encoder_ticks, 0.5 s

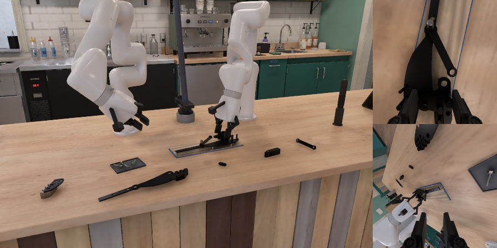R joints 17 6 -39 128 44 80 -18, 451 -319 931, -8 73 -68, -47 -63 -62, 28. L joints 65 2 -22 151 36 17 117, 362 54 821, 6 -27 -96, -96 -29 2, 54. Camera 1464 -474 1268, -90 29 -32, 31 95 -1
2244,2116,1603,3500,2553,2957,1848,28,2786,2075,1801,3761,2456,2238,3375,54

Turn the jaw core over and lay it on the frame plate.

2244,2116,1603,3500,2553,2957,1849,28,2785,2077,1802,3762,2464,2236,3368,70
